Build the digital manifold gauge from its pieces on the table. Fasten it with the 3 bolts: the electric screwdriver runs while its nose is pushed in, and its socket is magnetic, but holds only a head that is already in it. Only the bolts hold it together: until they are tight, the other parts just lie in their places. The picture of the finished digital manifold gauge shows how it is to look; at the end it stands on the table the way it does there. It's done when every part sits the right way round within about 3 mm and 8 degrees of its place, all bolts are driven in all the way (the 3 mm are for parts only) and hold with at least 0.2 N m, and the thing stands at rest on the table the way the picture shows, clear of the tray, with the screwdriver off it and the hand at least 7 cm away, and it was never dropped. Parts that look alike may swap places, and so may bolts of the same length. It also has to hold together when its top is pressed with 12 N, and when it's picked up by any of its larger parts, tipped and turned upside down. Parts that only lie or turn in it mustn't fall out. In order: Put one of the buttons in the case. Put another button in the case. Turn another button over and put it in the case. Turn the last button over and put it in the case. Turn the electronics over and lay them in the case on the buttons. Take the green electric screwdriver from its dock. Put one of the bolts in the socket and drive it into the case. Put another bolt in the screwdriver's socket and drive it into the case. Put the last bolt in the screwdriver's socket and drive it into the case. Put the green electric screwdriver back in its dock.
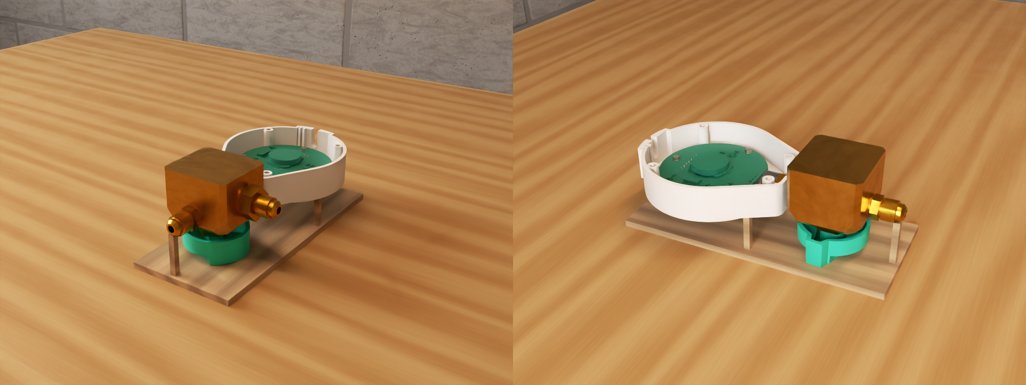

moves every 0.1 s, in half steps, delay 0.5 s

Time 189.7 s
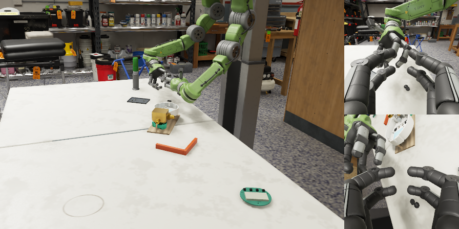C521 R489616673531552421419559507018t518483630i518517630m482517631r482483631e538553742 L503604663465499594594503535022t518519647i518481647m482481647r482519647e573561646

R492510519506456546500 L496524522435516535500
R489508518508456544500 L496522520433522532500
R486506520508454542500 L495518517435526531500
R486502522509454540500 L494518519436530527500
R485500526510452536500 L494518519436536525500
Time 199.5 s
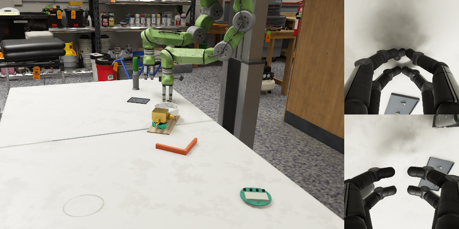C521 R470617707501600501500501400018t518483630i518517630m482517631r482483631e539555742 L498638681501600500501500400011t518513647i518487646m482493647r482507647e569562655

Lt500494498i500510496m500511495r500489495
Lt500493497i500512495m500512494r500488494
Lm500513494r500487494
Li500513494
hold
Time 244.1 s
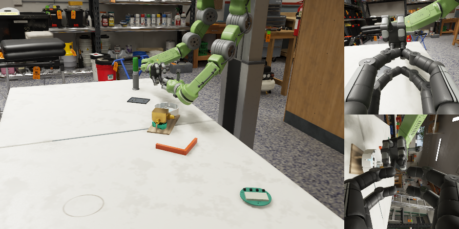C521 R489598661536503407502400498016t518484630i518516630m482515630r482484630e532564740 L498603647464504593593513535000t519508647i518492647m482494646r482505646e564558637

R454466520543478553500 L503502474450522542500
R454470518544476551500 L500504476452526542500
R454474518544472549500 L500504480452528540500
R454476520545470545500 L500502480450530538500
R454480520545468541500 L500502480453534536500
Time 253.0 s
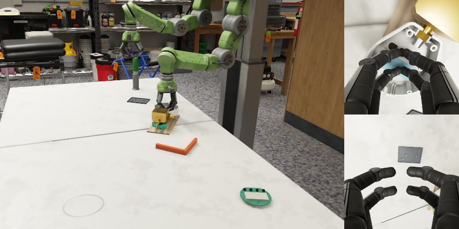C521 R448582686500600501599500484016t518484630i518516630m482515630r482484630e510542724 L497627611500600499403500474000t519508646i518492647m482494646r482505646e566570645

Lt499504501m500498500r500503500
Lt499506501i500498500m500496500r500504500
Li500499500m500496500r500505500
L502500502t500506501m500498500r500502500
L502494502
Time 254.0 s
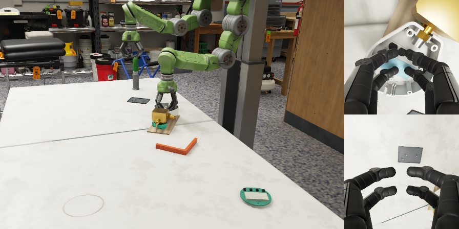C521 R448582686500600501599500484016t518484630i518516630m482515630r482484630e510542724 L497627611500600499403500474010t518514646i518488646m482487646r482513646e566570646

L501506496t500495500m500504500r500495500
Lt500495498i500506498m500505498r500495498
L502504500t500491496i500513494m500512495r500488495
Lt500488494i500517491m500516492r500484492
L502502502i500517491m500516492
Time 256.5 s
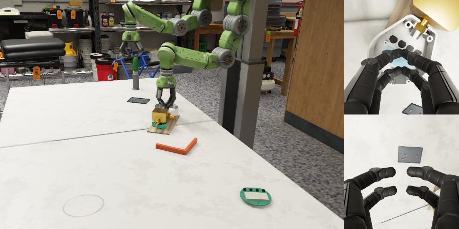C521 R448582686500600501599500484016t518484630i518516630m482515630r482484630e510542724 L496621613500600499403500474000t518505647i518495647m482495646r482505646e566570646

hold
hold
hold
hold
hold
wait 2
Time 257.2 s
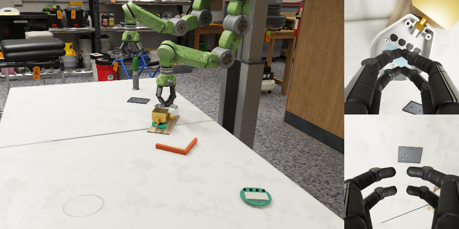C521 R448582686500600501599500484016t518484630i518516630m482515630r482484630e510542724 L496620614500600499403500474000t518505647i518495647m482495646r482505646e566569646

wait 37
L502498500499482504500
L505496497496458509500
L507496493493444515500
L507496493493440517500
L509498494493438515500
L508498491493440515500
L505500493493440515500
L505504495495440515500
L507512497495448513500
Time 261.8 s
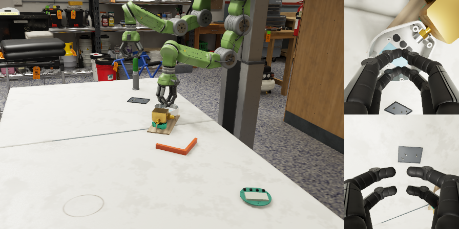C521 R447582686500600501599500484016t518484630i518516630m482515630r482484630e510542724 L496620612493600495416492446000t518505647i518495647m482495646r482505646e569570647

L504518501494462511500
L502524502497476508500
L502528502
L502522502
L502510502
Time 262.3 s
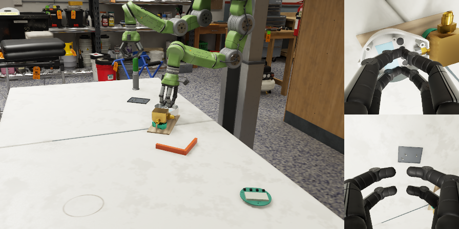C521 R448582686500600501599500484016t518484630i518516630m482515630r482484630e510542724 L497620610486598485455480413000t518505647i518495647m482495646r482505646e576570651

hold
hold
hold
hold
L502500500
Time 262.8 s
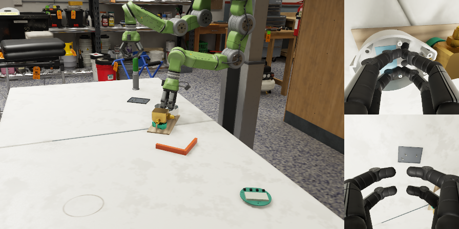C521 R448582686500600501599500484016t518484630i518516630m482515630r482484630e510542724 L498626611484597480474477406000t518505647i518495647m482495646r482505646e579571652

L504504499498500500500
L504504499
hold
L502500500
hold
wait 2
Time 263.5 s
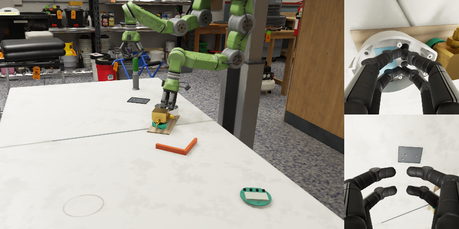C521 R448582686500600501599500484016t518484630i518516630m482515630r482484630e510542724 L498627610484597480474476407000t518505647i518495647m482495646r482505646e579571652

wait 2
L500500500
L498500500
L498500498
L499500496
hold
L499500496
hold
L499500496
hold
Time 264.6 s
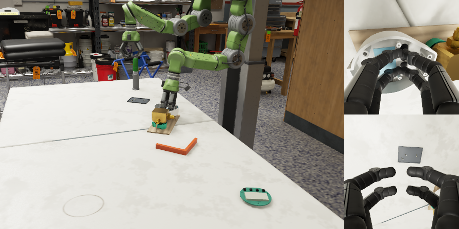C521 R448582686500600501599500484016t518484630i518516630m482515630r482484630e510542724 L498627610484597480474476407000t518505647i518495647m482495646r482505646e579571652

L499500494
hold
hold
hold
hold
hold
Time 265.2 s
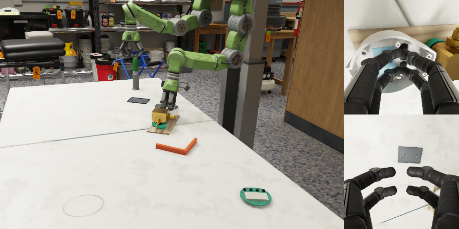C521 R448582687500600501599500484016t518484630i518516630m482515630r482484630e510542724 L498627610484597480474476407000t518505647i518494647m482495646r482505646e578571652

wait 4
L501500496
L500500500
L502498502
L502496502
L502492502
L502488502
L502482502
L502472500
L500472500502506498500
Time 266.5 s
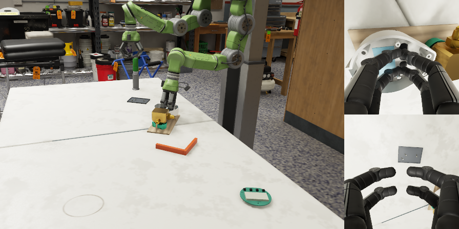C521 R447582686500600501599500484016t518484630i518516630m482515630r482484630e510542724 L498627610484597480474476407000t518505647i518494647m482495646r482505646e579571652

L500482500505518493500
L500492500508528487500
L502496502511532486500
L500496502511532486500
L502496502511532486500
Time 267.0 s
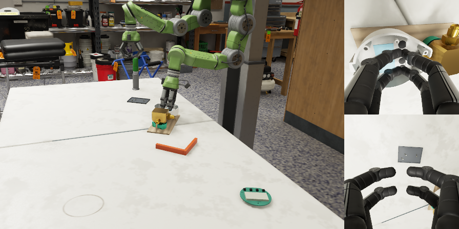C521 R448582686500600501599500484016t518484630i518516630m482515630r482484630e510542724 L498623610484596479474476407000t518505647i518494647m482495646r482505646e579571652

L501496504511532484500
L501498504511532484500
L500498502510526488500
L500498502
L500498502502504498500
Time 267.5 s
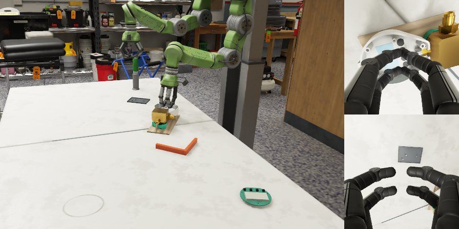C521 R447582686500600501599500484016t518484630i518516630m482515630r482484630e510542724 L497621610490599490451486414000t518505647i518494647m482495646r482505646e573570649

hold
hold
hold
hold
L502498500
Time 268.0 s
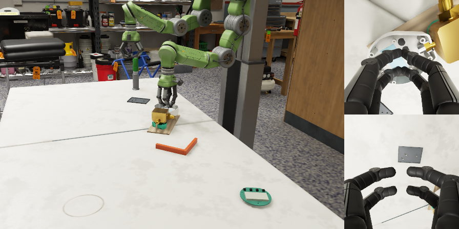C521 R447582686500600501599500484016t518484630i518516630m482515630r482484630e510542724 L497620611500600499431499428000t518505647i518494647m482495646r482505646e566569645

hold
hold
hold
hold
hold
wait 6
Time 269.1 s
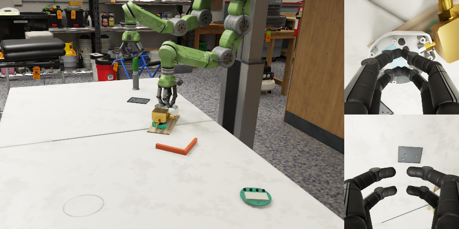C521 R448582686500600501599500484016t518484630i518516630m482515630r482484630e510542724 L497620611500600500431500428000t518505647i518494647m482495646r482505646e566569645

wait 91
L505484497500494500500t500497497i500509495m500507496r500493496
L510464492500484500500t500518501i500485500m500484501r500516501
L517452477500464500500t500535501i500463500m500463501r500537501
L528452458500444500500t500538501i500458501m500460501r500539501e492496486
L534462449500432498500t500526499m500470499r500530499
L534472445500430498500
L535482443500430498500i500495499r500506499
L537492444500428498500
L539496442500428500500
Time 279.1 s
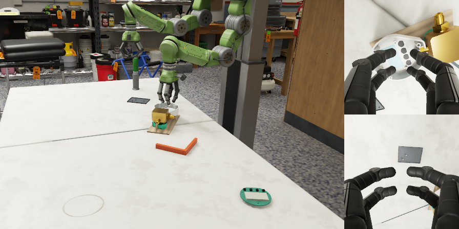C521 R447582686500600501599500484016t518484630i518516630m482515630r482484630e510542724 L499614608500600500441500419023t518522648i518483647m482482647r482518647e566568645

L541500441498430500500
L542504439498430500500
L543508435498430500500
L547512431498430500500
L550516428498430498500
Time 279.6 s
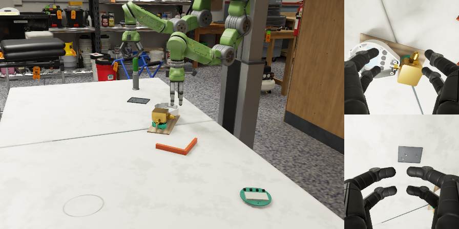C521 R448582686500600501599500484016t518484630i518516630m482515630r482484630e510542724 L509608592501600501508501400079t518547647i518452647m482452646r482548647e565565640

L550516428498438498500
L545516431498450500500
L533512453498468500500
L516504481498486500500
hold
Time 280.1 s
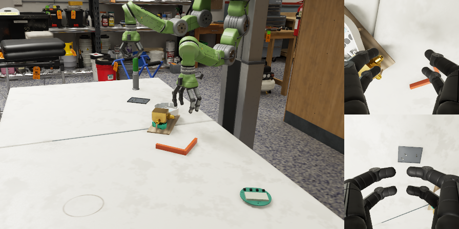C521 R448582686500600501599500484016t518484630i518516630m482515630r482484630e510542724 L518610576500600501562501422079t518547647i518452647m482452646r482548647e565564634

hold
hold
hold
B500504500
B500511500
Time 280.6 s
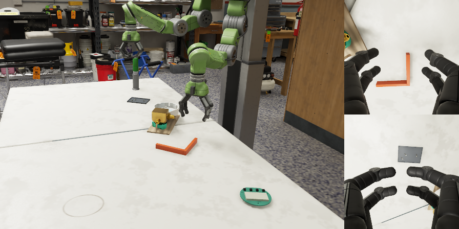C521 R448582686500600501599500484016t518484630i518516630m482515630r482484630e510542724 L527614561501600502587500452079t518547647i518452647m482452646r482548647e565562627

B500519500
B500526500
B500533500
B500540500
B500546500
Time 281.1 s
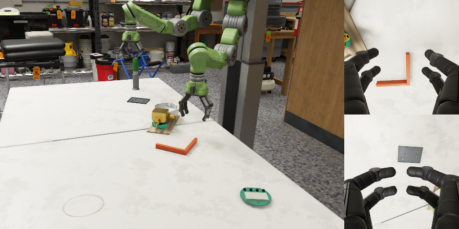C521 R448582686500600501599500484016t518484630i518516630m482515630r482484630e510542723 L528613561501600501587500451079t518547647i518452647m482452646r482548647e565562627

B500550500
B500554500
B499558500
B499561500
B500562500
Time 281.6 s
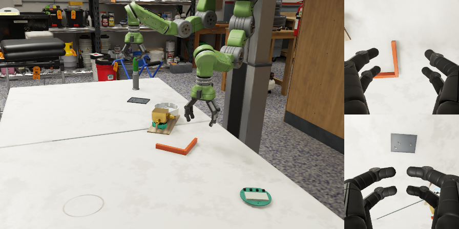C521 R454582670500600501599500484016t518484630i518516630m482515630r482484630e515542709 L533613545501600501587500451079t518547647i518452647m482452646r482548647e570562613

B500562500
B500563500
B500562500
B500559500
B500556500
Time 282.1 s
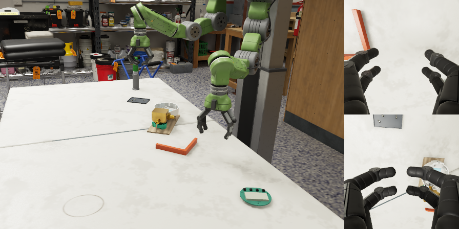C521 R463582645500600501599500484016t518484630i518516630m482515630r482484630e526542682 L543613520501600501587500451079t518547647i518452647m482452646r482548647e581562585

B500553500
B500548500
B499542500
B499537500
B500530500
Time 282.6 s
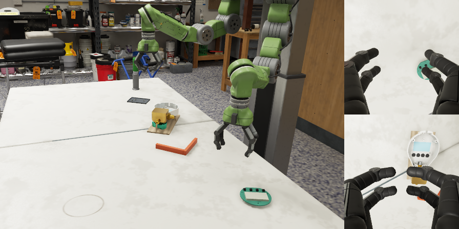C521 R476582611500600501599500484016t518484630i518516630m482515630r482484630e538542651 L556614486501600501587500451079t518547647i518452647m482452646r482548647e592562555

B500523500
L499496504 B500515500
B500508500
hold
hold
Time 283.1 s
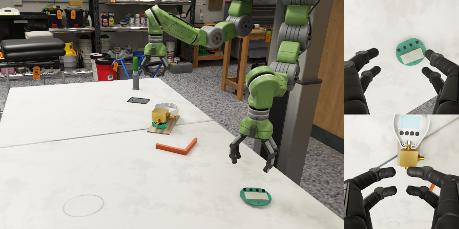C521 R484582591500600501599500484016t518484630i518516630m482515630r482484630e546542629 L564614466501600501587500451079t518547647i518452647m482452646r482548647e601562532

hold
hold
hold
hold
hold
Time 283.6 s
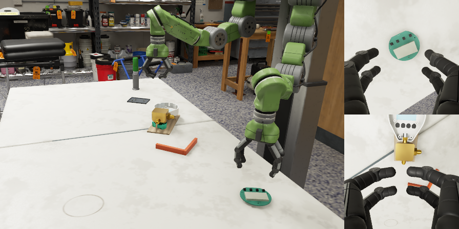C521 R486582584500600501599500484016t518484630i518516630m482515630r482484630e549542622 L566613459501600501587500451079t518547647i518452647m482452646r482548647e604562525

hold
hold
hold
hold
hold
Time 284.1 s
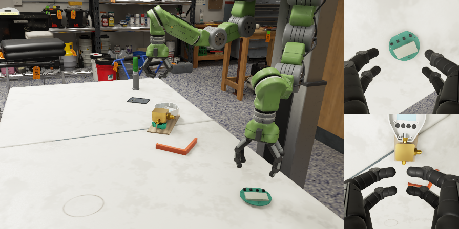C521 R487582584500600501599500484016t518484630i518516630m482515630r482484630e549542622 L566613459501600501587500451079t518547647i518452647m482452646r482548647e604562525

hold
hold
hold
hold
hold
hold
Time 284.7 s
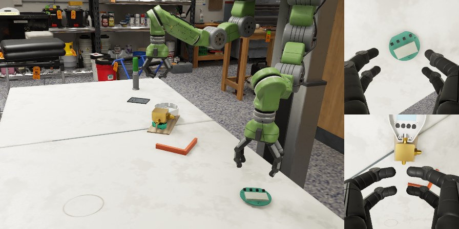C521 R487582584500600501599500484016t518484630i518516630m482515630r482484630e549542622 L566613460501600501587500451079t518547647i518452647m482452646r482548647e604562525

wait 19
Lt500498500i500501500m500502500r500498500
L503512494500490500500t500495500i500505500m500505500r500495500
L505528487500478500500m500506500r500495500
L506544479498460502500t500501500i500501500m500501500r500499500
L507554475498446502500t500497500i500506500m500507500r500493500
L508550477498450502500t500492499i500512499m500512499r500488499
L505538483498462500500t500488498i500517498m500517498r500483498
L504522491498480500500t500501500i500497500m500497500r500503500
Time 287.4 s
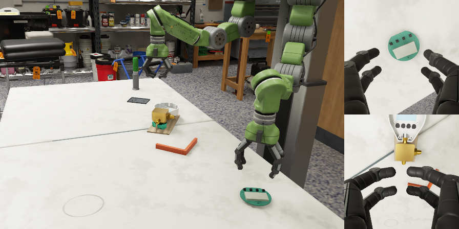C521 R487582584500600501599500484016t518484630i518516630m482515630r482484630e549542622 L566614459501600501588500453076t518546647i518453647m482453646r482546647e604562525

L502508498i500492501
L502498502498498502500
hold
hold
hold
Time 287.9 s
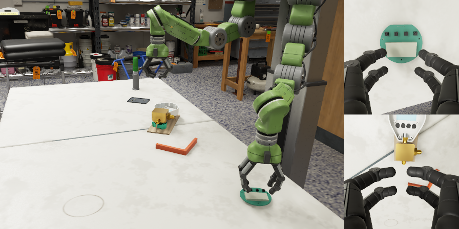C521 R487582584500600501599500484016t518484630i518516630m482515630r482484630e549542622 L567627453501600501600500490055t518536646i518466646m482467645r482533646e603563521

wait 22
L500502502
L500510500
L500518500
L500522500502500500500
L500522502
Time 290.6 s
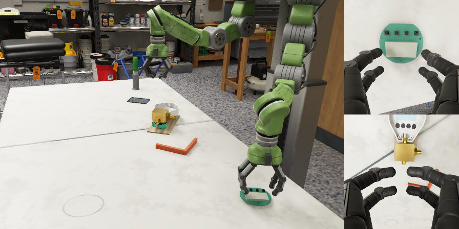C521 R487582584500600501599500484016t518484630i518516630m482515630r482484630e549542622 L568628452500600500600500494067t518542647i518459647m482458646r482541646e603563521

L500518502
L500512502
hold
L502500502
hold
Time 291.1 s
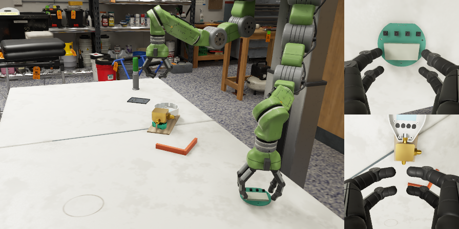C521 R487582584500600501599500484016t518484630i518516630m482515630r482484630e549542622 L567632452500600502600500494067t518542647i518459647m482458646r482541646e602563520

hold
Lt500499500i500501500m500501500r500499500
Lt500494500i500506500m500506500r500494500
Lt500488500i500512500m500512500r500488500
Lt500499500i500502500m500502500r500498500
Lt500496499i500508498m500506499r500494499
hold
Lt500492499i500511498m500508499r500492499
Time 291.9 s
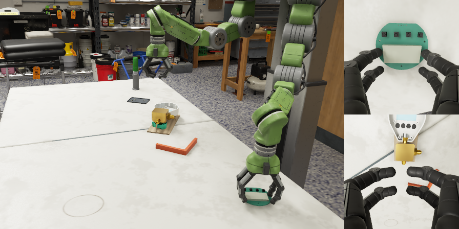C521 R487582584500600501599500484016t518484630i518516630m482515630r482484630e549542622 L567635452500600501600500494067t518542647i518459647m482458646r482541646e602563519

Lt500492499i500510499m500508499r500492499
Lt500492499i500510499m500508499r500492499
Lt500493499i500512499m500507499r500493499
Lt500492499i500513498m500506499r500494499
Lt500491498i500514497m500505499r500495499
